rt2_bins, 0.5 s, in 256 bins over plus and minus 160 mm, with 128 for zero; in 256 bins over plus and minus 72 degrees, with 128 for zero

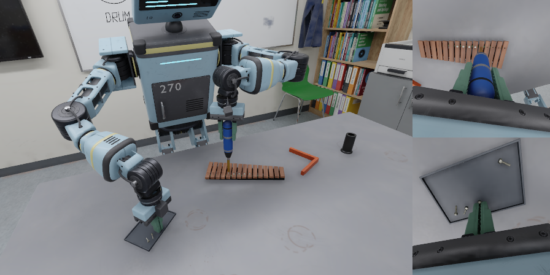R 561 -219 16, 0 -1 -100, -66 75 -1, 2. L 425 82 201, -1 0 -100, -57 -82 0, 34. Base. Camera 1058 -186 585, -84 25 -49, 32 95 -7

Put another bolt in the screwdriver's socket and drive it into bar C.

0 113 149 154 139 134 102 255 128 128 125 128 128 128 209 128 128 128
